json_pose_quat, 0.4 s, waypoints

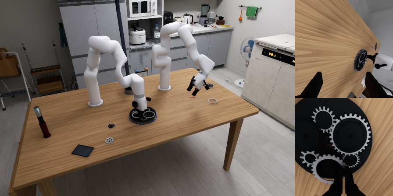R 452 -59 68, 1 0 -100, 92 39 1, 5. L 443 376 144, 17 -68 -72, 23 -68 70, 89. Camera 1560 -420 902, -80 30 -52, 37 93 -3
{"right": {"position": [0.452, -0.059, 0.068], "rotation": [0.004, 0.551, 0.835, 0.002], "gripper": 0.005}, "left": {"position": [0.443, 0.376, 0.144], "rotation": [0.375, 0.916, 0.140, 0.037], "gripper": 0.089}}

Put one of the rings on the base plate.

{"right": {"position": [0.453, -0.059, 0.069], "rotation": [0.000, 0.551, 0.834, 0.002], "gripper": 0.001}, "left": {"position": [0.448, 0.417, 0.134], "rotation": [0.267, 0.955, -0.088, 0.097]}}
